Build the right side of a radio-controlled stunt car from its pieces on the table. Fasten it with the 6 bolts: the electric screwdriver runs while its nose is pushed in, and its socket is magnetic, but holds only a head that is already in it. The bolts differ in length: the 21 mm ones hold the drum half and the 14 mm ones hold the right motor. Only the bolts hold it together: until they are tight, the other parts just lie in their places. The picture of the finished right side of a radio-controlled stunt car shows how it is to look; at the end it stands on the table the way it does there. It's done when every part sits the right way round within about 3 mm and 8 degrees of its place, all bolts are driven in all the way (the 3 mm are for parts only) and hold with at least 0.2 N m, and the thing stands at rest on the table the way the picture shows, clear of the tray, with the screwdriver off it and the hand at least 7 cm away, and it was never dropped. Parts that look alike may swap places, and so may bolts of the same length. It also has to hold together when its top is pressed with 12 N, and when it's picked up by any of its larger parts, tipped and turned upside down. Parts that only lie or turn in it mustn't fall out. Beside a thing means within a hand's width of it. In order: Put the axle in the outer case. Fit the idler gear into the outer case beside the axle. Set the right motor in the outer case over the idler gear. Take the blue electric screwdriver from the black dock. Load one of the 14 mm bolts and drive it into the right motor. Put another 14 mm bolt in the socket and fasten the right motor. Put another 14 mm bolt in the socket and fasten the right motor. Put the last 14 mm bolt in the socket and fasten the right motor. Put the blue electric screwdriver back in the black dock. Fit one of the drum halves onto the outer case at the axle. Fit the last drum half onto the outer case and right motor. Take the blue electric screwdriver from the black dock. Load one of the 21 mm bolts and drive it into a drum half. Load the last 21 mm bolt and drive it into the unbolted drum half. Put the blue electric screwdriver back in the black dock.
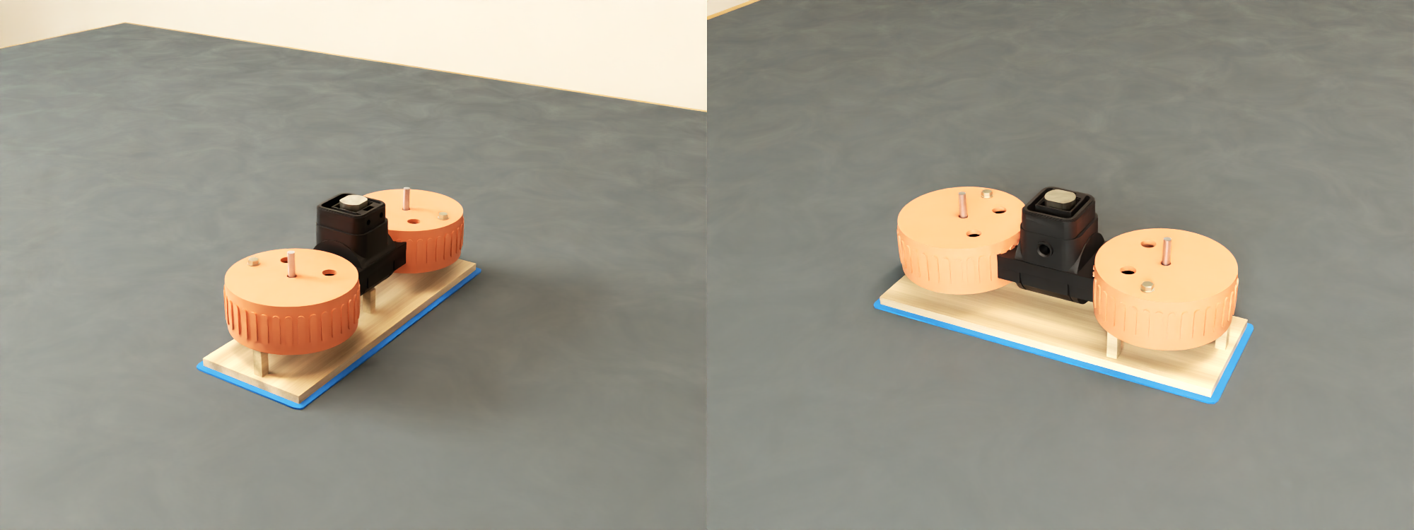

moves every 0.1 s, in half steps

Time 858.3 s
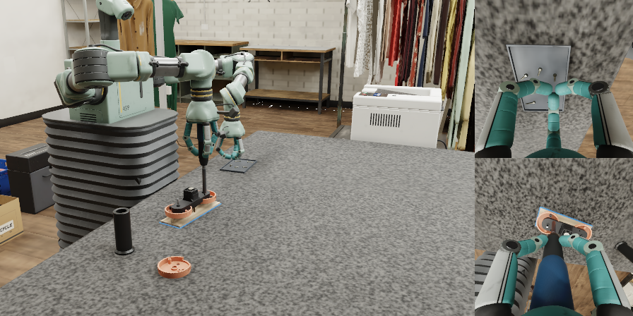C517 R477590572502600500433501426022t500481646i515509646m482510646e412528541 L495627672500600500402500482006t500511632i510494633m491494632e504547739

R498522500
R498524500
R498530500
R498534500t500524486i471483478m530482479
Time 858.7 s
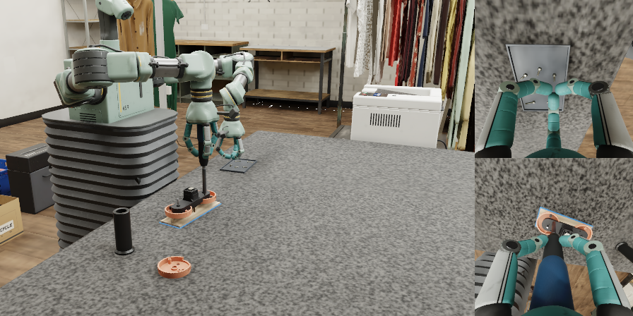C517 R477591572502600500433501426022t500481646i515509646m482511645e412528541 L495627672500600500402500482006t500511632i510494633m491494632e504547738

R498536498
R498538498
hold
R496538496
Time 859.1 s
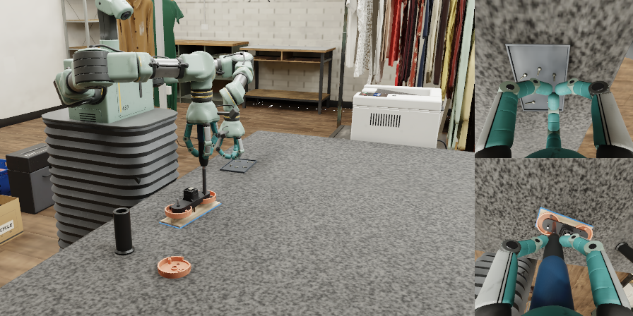C517 R477591572502600500433501425022t500482645i515510645m482511646e413529541 L495627672500600500402500482006t500511632i510494633m491494632e504547738

R496538496
hold
R496540496
hold
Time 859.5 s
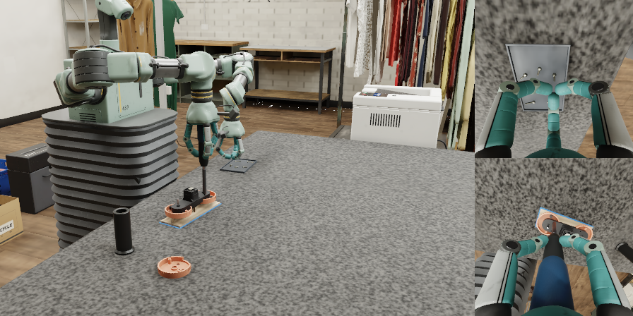C517 R477591572502600500433501425022t500482645i515510645m482511646e413529541 L495627672500600500402500482006t500511632i510494633m491494632e504547738

hold
hold
hold
hold
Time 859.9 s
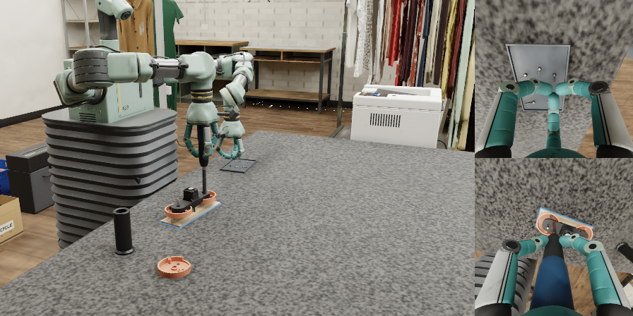C517 R477592572502600500433501425022t500482645i515510645m482511646e413529541 L495627672500600500402500482006t500511632i510494633m491494632e504547738

hold
hold
R496540496
hold
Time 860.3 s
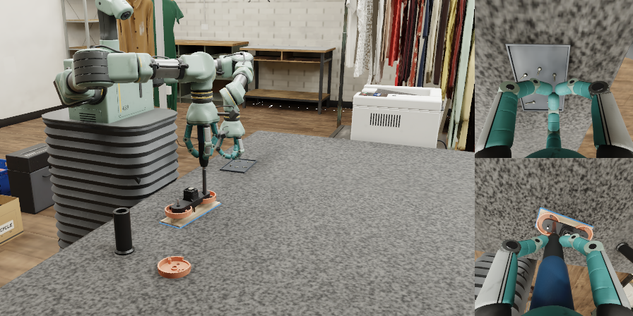C517 R477592572502600500433501425022t500482645i515510645m482511646e413529541 L495627672500600500402500482006t500511632i510494633m491494632e504547738

hold
hold
hold
hold
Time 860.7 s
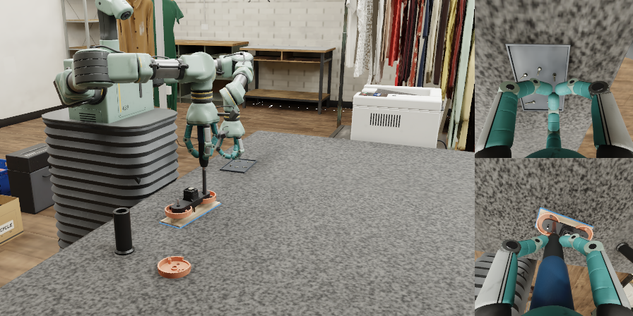C517 R477592572502600500433501425022t500482645i515510645m482511646e413529541 L495627672500600500402500482006t500511632i510494633m491494632e504547738

hold
hold
R496540496
hold
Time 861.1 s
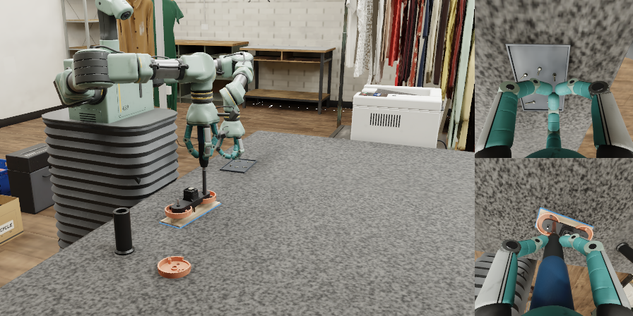C517 R477592572502600500433501425022t500482645i515510645m482511646e413529541 L495627672500600500402500482006t500511632i510494633m491494632e504547738

hold
hold
hold
hold
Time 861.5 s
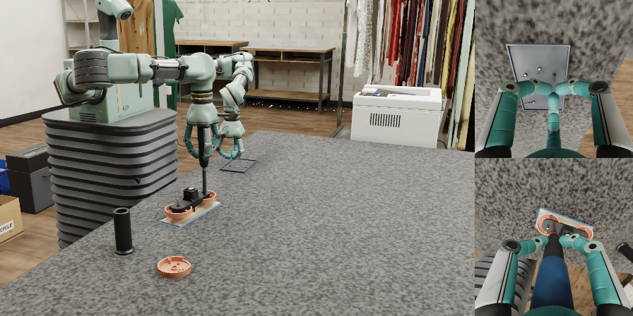C517 R477592572502600500433501425022t500482645i515510645m482511646e413529541 L495627672500600500402500482006t500511632i510494633m491494632e504547738

hold
R496540496
hold
hold
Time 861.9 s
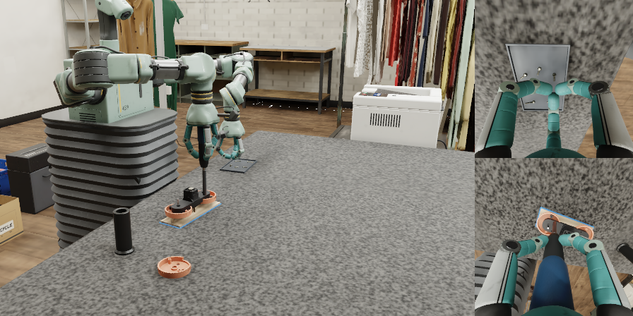C517 R477592572502600500434501425022t500482645i516508645m484513645e413529541 L495627673500600500402500482006t500511632i510494633m491494632e504547738

hold
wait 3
R496540496
hold
hold
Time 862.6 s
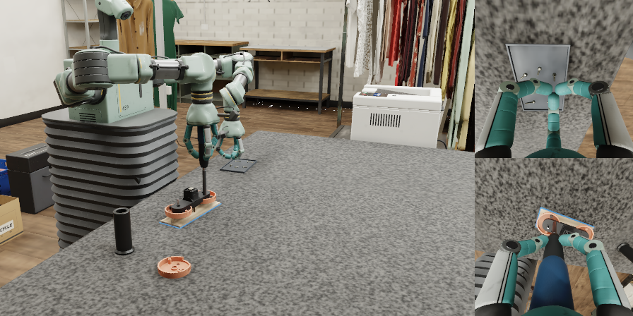C517 R477592572502600500433501425022t500482645i516508645m484513645e413529541 L495627673500600500402500482006t500511632i510494633m491494632e504547738

hold
hold
hold
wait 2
Re503540490
